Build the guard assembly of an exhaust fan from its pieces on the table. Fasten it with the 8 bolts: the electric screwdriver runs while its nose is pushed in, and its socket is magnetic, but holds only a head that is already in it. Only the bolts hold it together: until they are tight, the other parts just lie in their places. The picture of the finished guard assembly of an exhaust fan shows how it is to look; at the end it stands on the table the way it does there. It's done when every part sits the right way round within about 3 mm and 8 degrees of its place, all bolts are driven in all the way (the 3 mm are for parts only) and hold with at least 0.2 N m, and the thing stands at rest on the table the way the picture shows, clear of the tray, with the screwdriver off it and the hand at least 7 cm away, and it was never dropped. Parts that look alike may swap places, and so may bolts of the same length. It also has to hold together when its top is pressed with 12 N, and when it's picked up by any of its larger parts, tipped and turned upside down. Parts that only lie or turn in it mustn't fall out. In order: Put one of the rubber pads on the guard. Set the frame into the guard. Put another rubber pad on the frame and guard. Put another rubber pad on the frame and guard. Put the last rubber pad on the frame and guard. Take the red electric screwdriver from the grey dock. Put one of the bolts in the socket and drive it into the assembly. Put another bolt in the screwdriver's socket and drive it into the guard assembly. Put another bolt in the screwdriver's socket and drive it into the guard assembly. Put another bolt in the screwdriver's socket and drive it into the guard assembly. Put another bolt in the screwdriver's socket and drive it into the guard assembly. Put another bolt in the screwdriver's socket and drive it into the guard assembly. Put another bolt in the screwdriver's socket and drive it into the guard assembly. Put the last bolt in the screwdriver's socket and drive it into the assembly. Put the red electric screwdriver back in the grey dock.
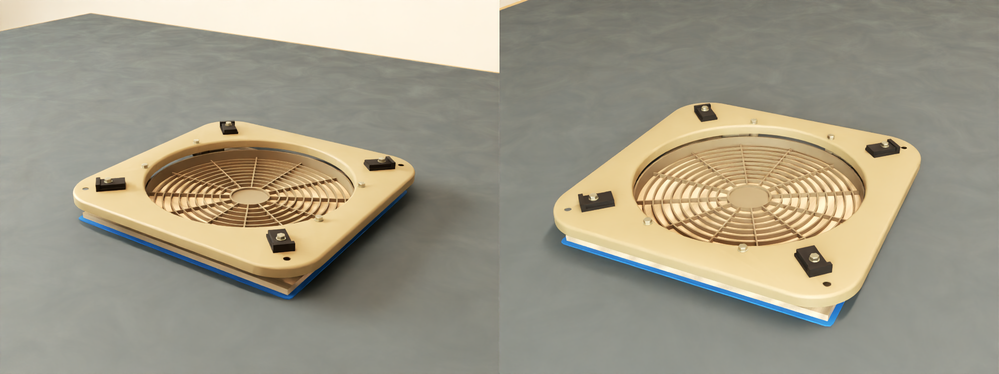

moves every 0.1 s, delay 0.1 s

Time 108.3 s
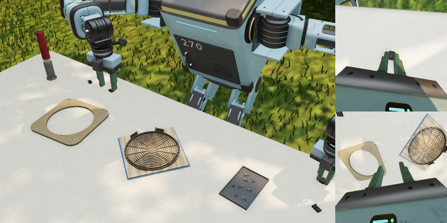C537 R441667497500600500586500449044e408615567 L620711428500600500569500428015e665622481

R469543502500499500500 Le501502502
R469539500499498501500e497515509
R474543502
R478537501
R484531503500499500500
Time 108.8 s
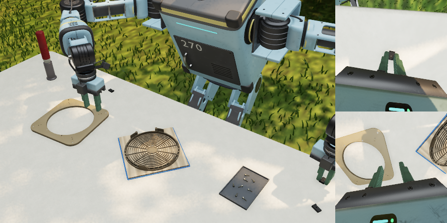C537 R425690498500600500587500451044e406625572 L620711428500600500569500428015e665623481

R490520502
R496510501
hold
hold
R500499500
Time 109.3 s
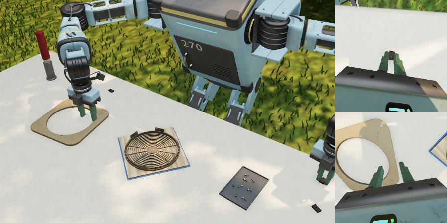C537 R422698499500600500588500452044e406628573 L620711428500600500569500428015e665622481

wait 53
R500501500
R500506500
R501513500
R501520500e502506497
R501525500
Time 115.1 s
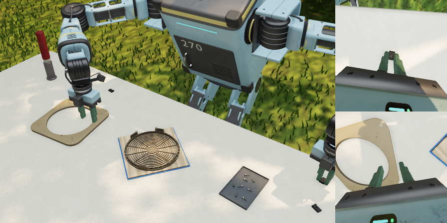C537 R422701499500600500588500452044e406630572 L620711428500600500569500428015e665622481

R500523499
R500519500
R500510500
R500505500
hold
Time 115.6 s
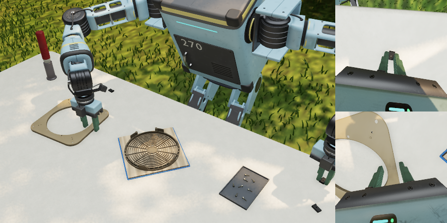C537 R422711499500600500588500452044e407633571 L620711428500600500569500428015e665622481

hold
R500500500500501500460
R500500500500501500460
R500500500500500500464
hold
